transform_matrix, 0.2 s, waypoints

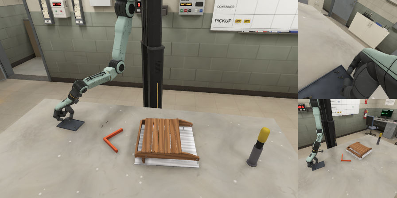R 616 312 21, 9 11 -99, 97 -23 6, 4, tips 22 40 128, 24 73 130, 8 52 89, -14 48 79. Base. Camera 409 1394 768, -28 -80 -53, -94 34 -1
matrix: 0.219 0.972 0.087 0.616 0.968 -0.228 0.109 0.312 0.126 0.061 -0.990 0.021; gripper: 0.004; thumb: 0.022 0.040 0.128; index: 0.024 0.073 0.130; middle: 0.008 0.052 0.089; ring: -0.014 0.048 0.079
base: 0.000 0.000 0.000

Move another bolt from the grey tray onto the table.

matrix: 0.213 0.973 0.093 0.617 0.968 -0.223 0.113 0.312 0.131 0.066 -0.989 0.022; index: 0.024 0.072 0.130; middle: 0.008 0.053 0.089; ring: -0.014 0.048 0.080
